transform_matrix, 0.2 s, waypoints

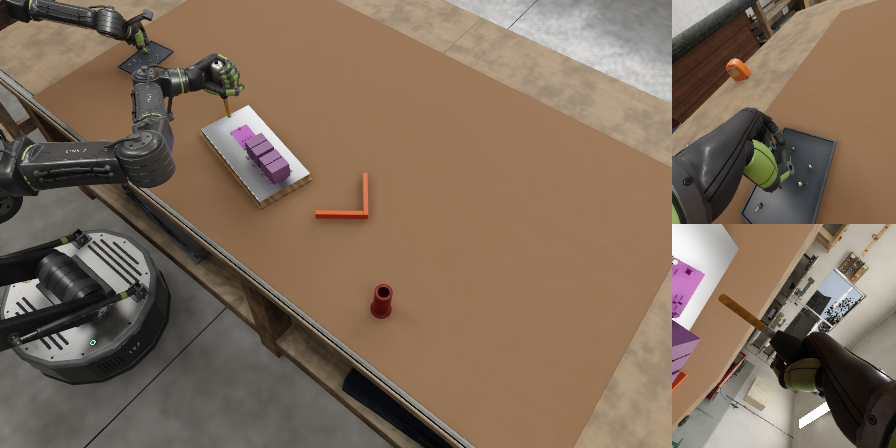R 574 -374 972, 40 -91 -11, 91 41 -10, 0, tips 37 65 102, 20 35 72, 5 34 71, -9 30 67, -20 29 65. L 639 162 773, 19 -9 -98, -60 -80 -5, 0, tips 17 -36 106, 18 -58 108, 6 -43 74, -10 -41 65, -21 -39 60. Base. Camera -36 -1171 1863, 42 35 -84, 64 -77 0
right matrix: -0.138 0.906 0.400 0.574 0.055 0.411 -0.910 -0.374 -0.989 -0.104 -0.106 0.972; gripper: 0.000; thumb: 0.037 0.065 0.102; index: 0.020 0.035 0.072; middle: 0.005 0.034 0.071; ring: -0.009 0.030 0.067; little: -0.020 0.029 0.065
left matrix: 0.774 -0.604 0.190 0.639 -0.599 -0.796 -0.087 0.162 0.204 -0.046 -0.978 0.773; gripper: 0.000; thumb: 0.017 -0.036 0.106; index: 0.018 -0.058 0.108; middle: 0.006 -0.043 0.074; ring: -0.010 -0.041 0.065; little: -0.021 -0.039 0.060
base: 0.000 0.000 0.000

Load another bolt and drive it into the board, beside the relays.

right matrix: -0.140 0.906 0.400 0.574 0.060 0.411 -0.910 -0.374 -0.988 -0.103 -0.112 0.973; thumb: 0.034 0.074 0.096; index: 0.022 0.043 0.056; middle: 0.006 0.042 0.055; ring: -0.010 0.040 0.051; little: -0.022 0.039 0.049
left matrix: 0.794 -0.576 0.195 0.640 -0.572 -0.816 -0.084 0.160 0.208 -0.045 -0.977 0.769; thumb: 0.018 -0.037 0.106; index: 0.018 -0.057 0.107; middle: 0.006 -0.044 0.074
